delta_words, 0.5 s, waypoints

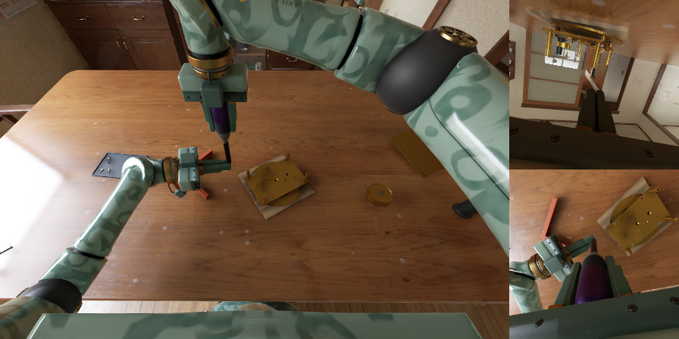R -69 293 322, 0 100 -1, 100 0 -1, 33. L -77 434 318, 97 12 21, -21 0 98, 2. Base. Head 0 55. Camera 534, 0 82 57, 100 0 0

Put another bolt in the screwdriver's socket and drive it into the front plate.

R right 0 tipaway 0 close 33 L right 0 ccw 1 open 26
